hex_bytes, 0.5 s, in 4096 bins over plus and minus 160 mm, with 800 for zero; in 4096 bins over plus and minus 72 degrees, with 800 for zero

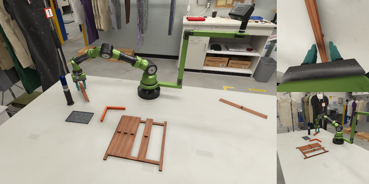R -455 664 1049, -1 100 0, -89 -1 -45, 41. Camera 691, -1 56 83, 100 2 0

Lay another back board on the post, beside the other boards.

8008008008028037FFA94
